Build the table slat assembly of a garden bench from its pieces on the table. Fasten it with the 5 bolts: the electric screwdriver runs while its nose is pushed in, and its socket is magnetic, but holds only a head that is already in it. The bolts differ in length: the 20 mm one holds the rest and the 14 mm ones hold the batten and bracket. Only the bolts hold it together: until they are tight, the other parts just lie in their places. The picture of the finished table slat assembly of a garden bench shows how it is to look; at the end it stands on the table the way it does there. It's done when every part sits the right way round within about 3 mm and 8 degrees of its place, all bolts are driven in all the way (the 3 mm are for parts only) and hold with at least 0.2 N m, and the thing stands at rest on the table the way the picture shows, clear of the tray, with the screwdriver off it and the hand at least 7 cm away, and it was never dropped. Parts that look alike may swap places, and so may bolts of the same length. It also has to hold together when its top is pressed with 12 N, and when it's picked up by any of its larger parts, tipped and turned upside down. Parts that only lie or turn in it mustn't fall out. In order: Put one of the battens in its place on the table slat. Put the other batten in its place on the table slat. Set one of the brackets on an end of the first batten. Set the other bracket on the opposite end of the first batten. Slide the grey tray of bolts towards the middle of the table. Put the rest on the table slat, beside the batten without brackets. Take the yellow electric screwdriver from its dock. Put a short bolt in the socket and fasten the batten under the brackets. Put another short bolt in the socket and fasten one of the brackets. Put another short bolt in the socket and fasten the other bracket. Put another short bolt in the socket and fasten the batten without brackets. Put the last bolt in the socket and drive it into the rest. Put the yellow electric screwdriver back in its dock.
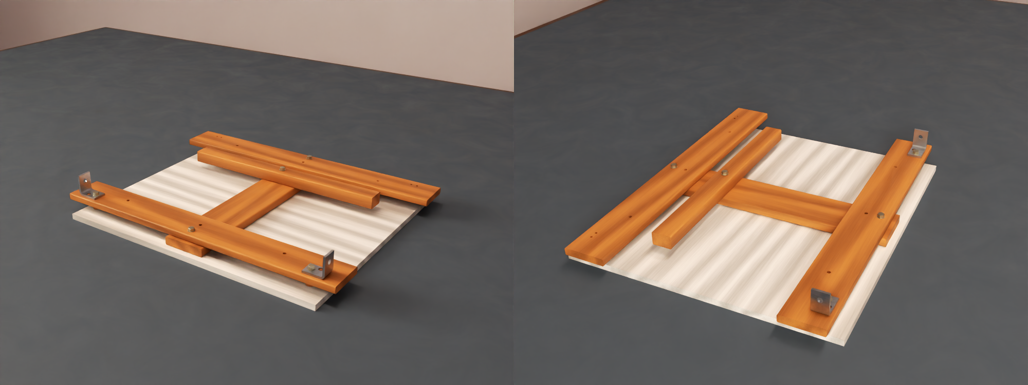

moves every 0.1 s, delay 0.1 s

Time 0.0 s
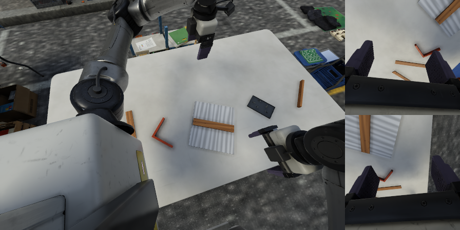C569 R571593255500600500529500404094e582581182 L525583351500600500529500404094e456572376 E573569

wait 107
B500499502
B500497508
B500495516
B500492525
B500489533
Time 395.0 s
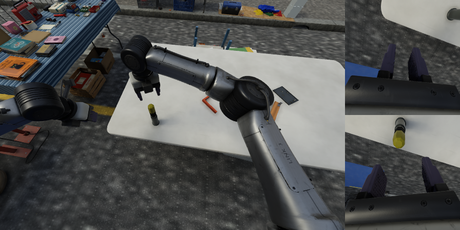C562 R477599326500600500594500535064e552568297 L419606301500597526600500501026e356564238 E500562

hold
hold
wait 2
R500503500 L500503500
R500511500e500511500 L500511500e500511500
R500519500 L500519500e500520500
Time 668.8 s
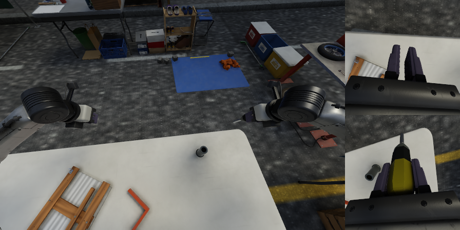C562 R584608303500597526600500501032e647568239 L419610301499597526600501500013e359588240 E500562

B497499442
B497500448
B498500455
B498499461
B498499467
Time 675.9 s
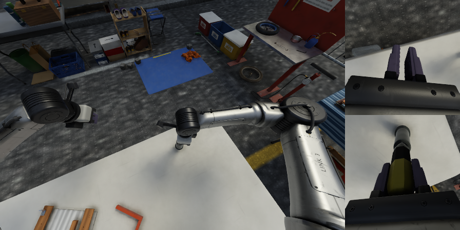C562 R513633288499600499509501600032e595581290 L419610301500597526600500500013e359588240 E500562

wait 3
R500500500
hold
R500501500
hold
R500501500
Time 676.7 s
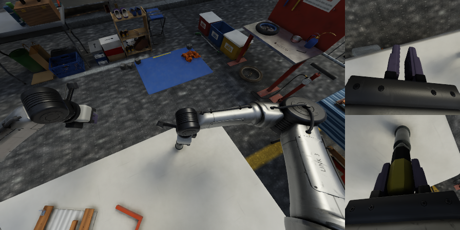C562 R513633288499600499509501600032e595581290 L419610301500597526600500500013e359588240 E500562

hold
R500500500
R499500500
R499501500
R499501500
R499502500
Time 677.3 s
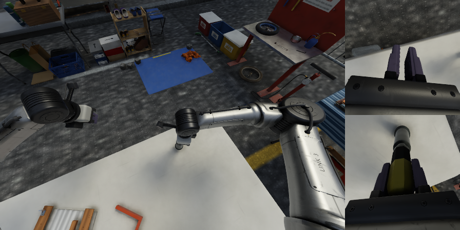C562 R513634288500600500509500600032e595582290 L419610301500597526600500500013e359588240 E500562

hold
R499501500
R499499500500500500500
hold
hold
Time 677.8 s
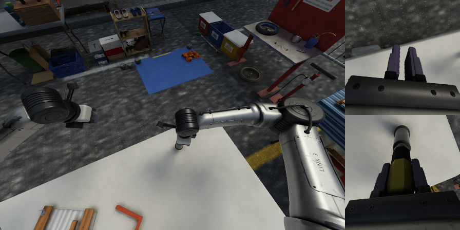C562 R513634288500600500509500600032e594582290 L419610301500597526600500500013e359588240 E500562

hold
hold
hold
R499500500500500501524
hold
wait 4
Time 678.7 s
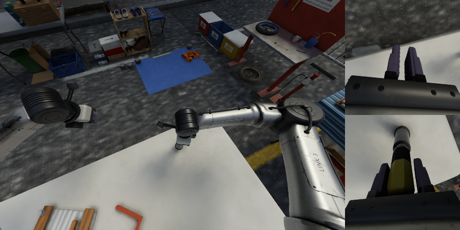C562 R513634288500600500509500600048e595582290 L419610301500597526600500500013e359588240 E500562

hold
hold
hold
R500497500
R500494500
R500486500
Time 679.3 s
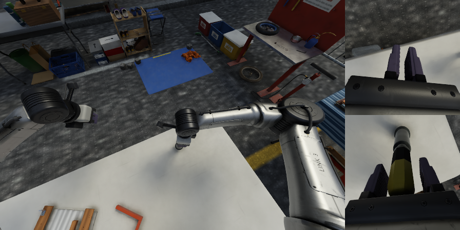C562 R513634288500600500509500600056e595582290 L419610301500597526600500500013e359588240 E500562

R500479500
R500472500
R501467500
R500467500
R500470500
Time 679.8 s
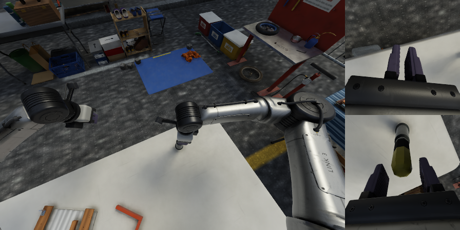C562 R513620288499600500509500600056e595573291 L419610301500597526600500500013e359588240 E500562

R499478500
R500485500
R500493500
hold
hold
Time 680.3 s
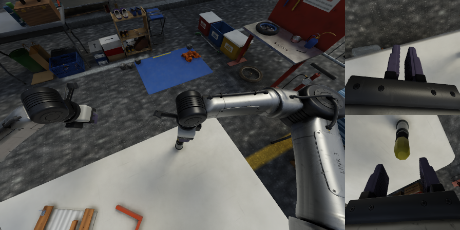C562 R513612288500600500509500600056e595569291 L419610301500597526600500500013e359588240 E500562

hold
hold
hold
hold
hold
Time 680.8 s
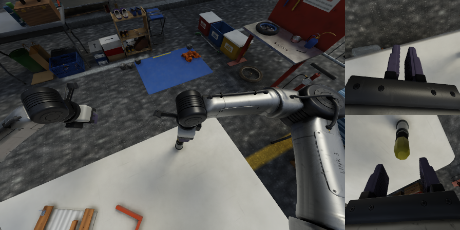C562 R513612288500600500509500600056e595569291 L419610301500597526600500500013e359588240 E500562

hold
hold
hold
hold
hold
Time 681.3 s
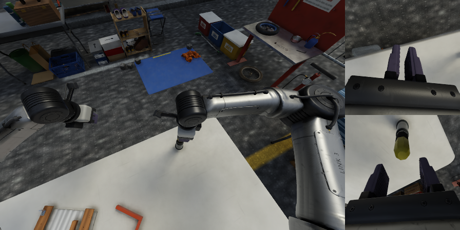C562 R513612288500600500509500600056e595569291 L419610301500597526600500500013e359588240 E500562

done
